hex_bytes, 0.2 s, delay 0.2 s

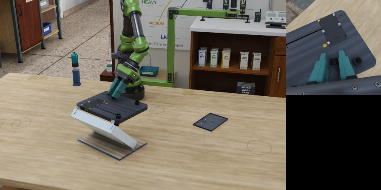R -125 648 1496, -54 76 -36, -56 0 83, 27. Camera 840, 0 40 92, 100 1 0

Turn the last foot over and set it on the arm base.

80F8008288065427FCB7A
